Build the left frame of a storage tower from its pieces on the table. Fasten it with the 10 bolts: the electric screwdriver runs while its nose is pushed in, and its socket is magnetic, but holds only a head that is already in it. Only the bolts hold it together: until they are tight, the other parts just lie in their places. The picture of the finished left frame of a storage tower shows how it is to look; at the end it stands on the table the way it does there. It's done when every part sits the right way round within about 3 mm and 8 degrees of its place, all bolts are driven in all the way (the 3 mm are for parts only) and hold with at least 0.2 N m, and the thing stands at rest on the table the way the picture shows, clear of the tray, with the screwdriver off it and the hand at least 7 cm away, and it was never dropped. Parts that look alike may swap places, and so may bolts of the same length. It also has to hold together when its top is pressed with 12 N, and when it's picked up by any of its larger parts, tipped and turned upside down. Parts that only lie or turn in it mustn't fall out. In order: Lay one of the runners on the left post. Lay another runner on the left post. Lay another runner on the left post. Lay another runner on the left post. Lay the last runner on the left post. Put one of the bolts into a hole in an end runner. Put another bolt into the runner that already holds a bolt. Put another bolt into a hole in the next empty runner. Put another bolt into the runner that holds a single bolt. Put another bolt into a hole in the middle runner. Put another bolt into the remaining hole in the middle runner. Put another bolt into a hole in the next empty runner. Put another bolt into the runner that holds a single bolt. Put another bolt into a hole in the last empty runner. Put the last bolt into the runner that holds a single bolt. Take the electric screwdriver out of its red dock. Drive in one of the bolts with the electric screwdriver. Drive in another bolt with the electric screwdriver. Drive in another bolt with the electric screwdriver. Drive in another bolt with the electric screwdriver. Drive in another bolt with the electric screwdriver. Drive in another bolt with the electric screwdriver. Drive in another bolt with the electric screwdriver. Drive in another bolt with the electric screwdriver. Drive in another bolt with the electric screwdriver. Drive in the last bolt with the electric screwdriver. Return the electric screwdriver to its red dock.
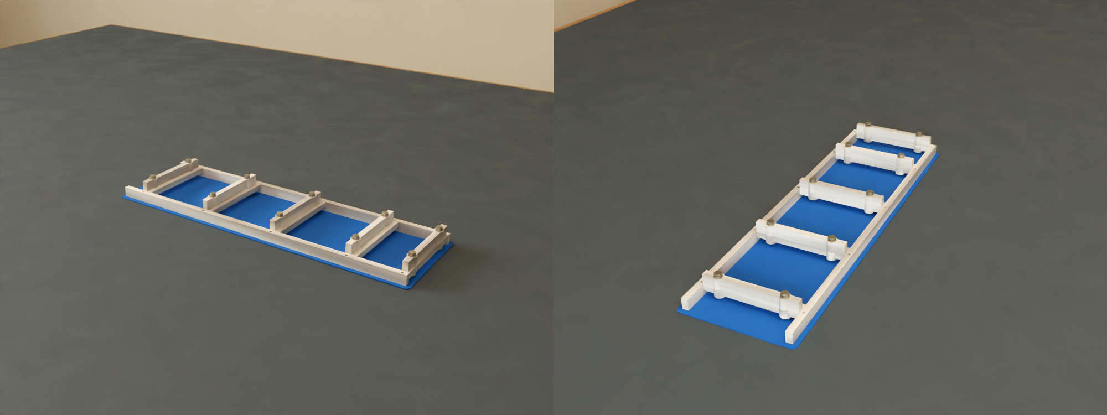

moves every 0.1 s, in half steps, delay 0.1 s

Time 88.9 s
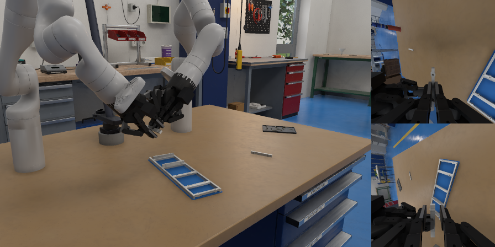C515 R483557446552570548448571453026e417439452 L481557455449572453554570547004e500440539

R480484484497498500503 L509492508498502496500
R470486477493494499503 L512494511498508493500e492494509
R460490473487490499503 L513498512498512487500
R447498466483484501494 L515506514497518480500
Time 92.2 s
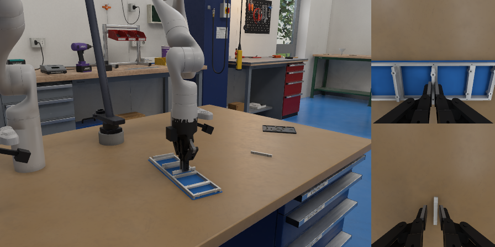C515 R396591400499600500560501420024e399440435 L501593468500600499547500411004e484457520

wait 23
L500504500
L501506499
L500508500
L500508500
L499508501
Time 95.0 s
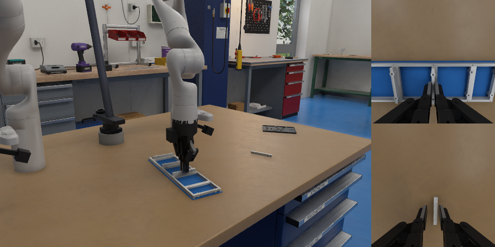C515 R396591400499600500560501420024e399440435 L501594467500600499547500411004e485457520

L501506501
L500500500
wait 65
R500502500
R501508499 L501500501
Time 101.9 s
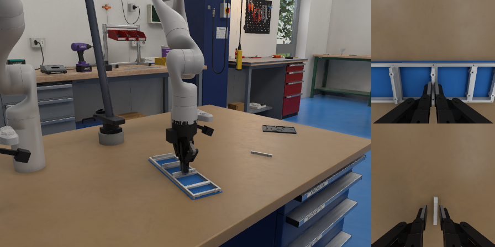C515 R396591400499600500560501420024e399440435 L501594467500600499547500411004e485458519

R504514498500502500500
R508522497
R510526495
R506524497
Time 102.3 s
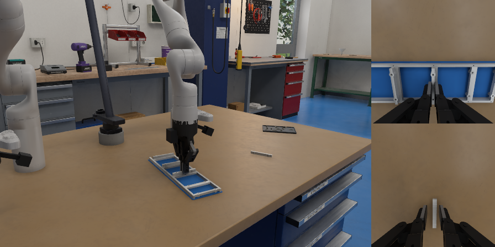C515 R397593399499600500559501419024e400442432 L501594468500600499547500411004e485457519

R501518499
R500512500499502499500
R499508501
hold
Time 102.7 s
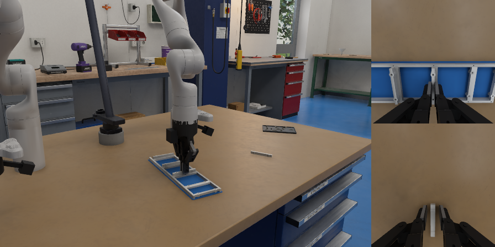C515 R398597399499600500559501419024e401445428 L501594468500600499547500411004e485457519

R500502500
hold
R500500500500500500476
hold
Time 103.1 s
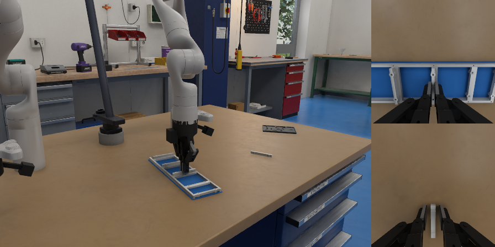C515 R397598399499600500558500419024e401445428 L501594468500600499547500411004e485457519

hold
hold
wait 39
L500500500500500500514
L500500500500500500512
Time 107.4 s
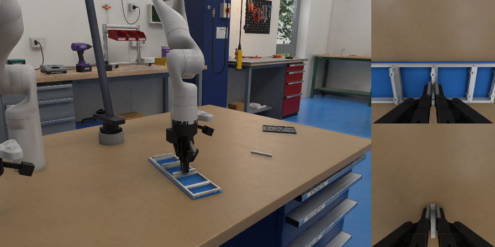C515 R398598399499600500558500419009e401445428 L501594468500600499547500411004e485457519

hold
hold
R500498500
R501494499 L500494500
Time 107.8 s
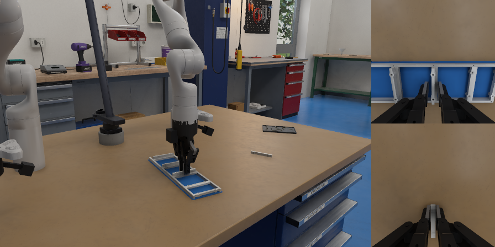C515 R398598399499600500558500419009e401445428 L501594468500600499547500411018e485457519

R501488499500498500500 L500488500500500500506
R503480503 L500478497500498500500
R509472508501494499500 L499472499500496500500
R519464515504488496500 L497466497497490503500
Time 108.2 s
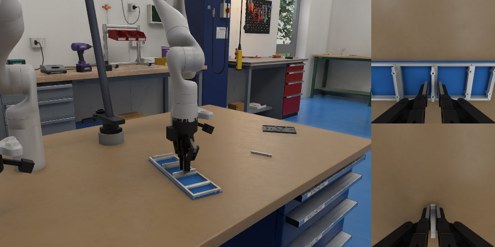C515 R398596399499600500559500419009e401443430 L501592468500600499547500412022e485456521

R532462525507480493500 L496462496495484506500
R545460534510472490500 L496460496495476509500
R555458544510466487500 L496456493492470512500
R567460549509458481500 L494458495492462514500
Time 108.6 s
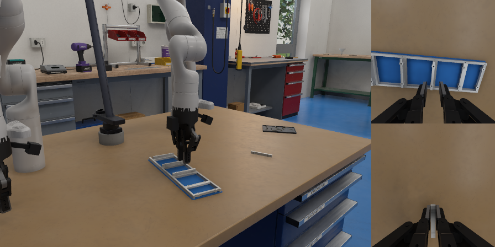C515 R404588404504600504570500429009e398438438 L500584467496600496557499418024e486451525

R577464556509454478500 L493460493491454519500
R580466558509452476500 L488462492491452522500e515476528
R580468561509450473500 L487462490492450523500
R581468563509450470500 L487460490495450526500
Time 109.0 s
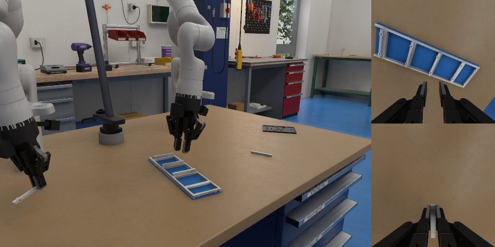C515 R419579416515598514589493455009e393434444 L499575465486598487580503440024e489446532

R585468564506450470500 L490460493497450527500
R585466564503452467500 L490462493495452528500
R583466567502454466500 L486462492497452530500
R583466564500456465500 L490462490501452531500
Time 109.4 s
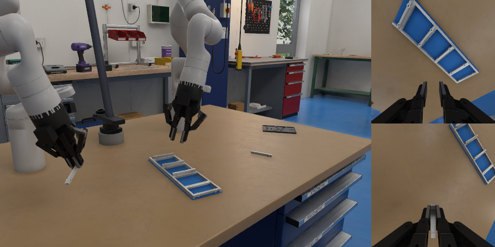C515 R437572430528593525596474490009e390433445 L496567464475594476594518472024e494441538

R583468564499456463500 L487460490502454532500
R583468561497456462500 L490462490502456532500e513490518
R581466563496458461500 L490462493502456535500
R577468559497462462500 L491464495504456537500
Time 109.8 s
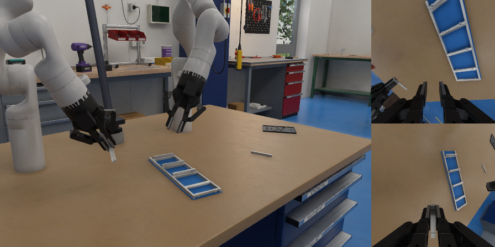C515 R454565444540584535584451521009e388434444 L494558462464587466591540506024e497438542

R568474550496468466500 L488462492507460537500
R555478538496476472500 L487470490508464535500
R543482530498482476500 L487478488507468531500
R530486520498486482500 L483488486506476525500
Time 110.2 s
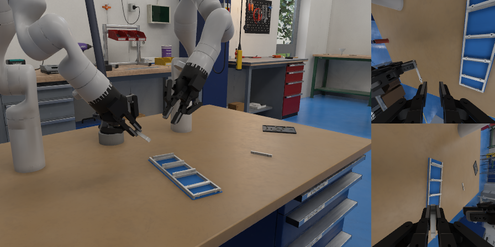C515 R468559455549575544563435542009e388436439 L492551460454578458572561534024e500437545

R519492515498492487500 L480498486505482521500
L483508486503486514500
R501500501 L484512488502492510500
R500500497500500500500 L484514488
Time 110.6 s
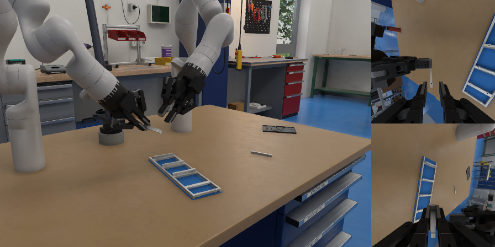C515 R473557458553571546553430547009e388437437 L488550457449572453555569546024e502438544

R500500500 L490516488
L490514490
L491510495
hold
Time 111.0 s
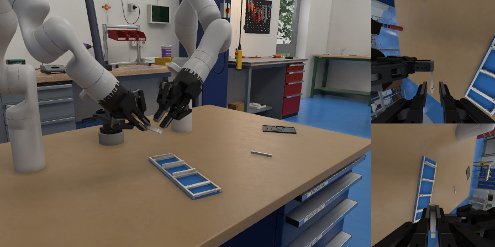C515 R473557458553571546553430547009e388437436 L486554455448571453553570547024e502440540

L499500499
hold
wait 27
L497500500
L493502502
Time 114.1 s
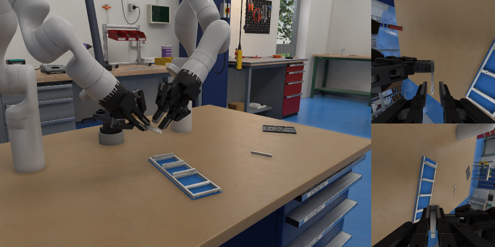C515 R473557458553571546553430547009e388437436 L485554454448571453553570547024e501440540

L487504502e489500498
L484508502
L486512500
L490512496
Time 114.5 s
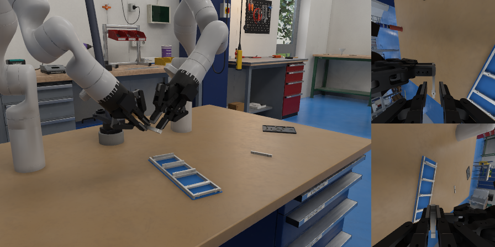C515 R473557458553571546553430547009e388437436 L483555455448571453553570547024e500440539

L494508495
hold
hold
L500500500500500500476
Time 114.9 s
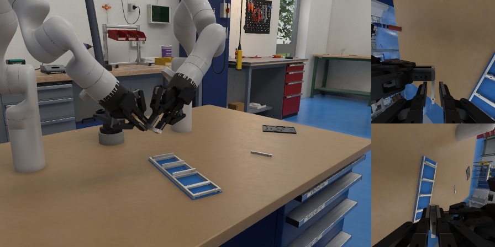C515 R473557458553571546553430547009e388437436 L481557454448571453553570547024e499441538

hold
hold
hold
hold
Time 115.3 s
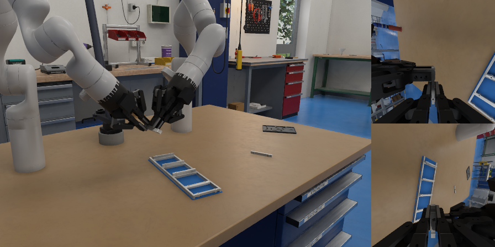C515 R473557458553571546553430547009e388437436 L481557454448571453553570547005e499441538

hold
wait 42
R500500500500500500517
hold
hold
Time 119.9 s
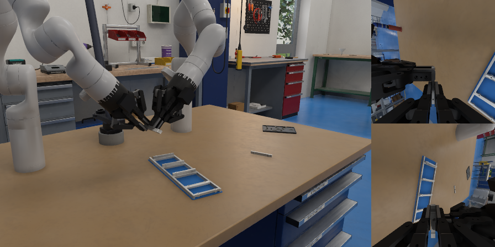C515 R473557458553571546553430547011e388437436 L481557454448571453553570547004e499441538

hold
hold
R497496497 L501496501
R494492495 L504494504
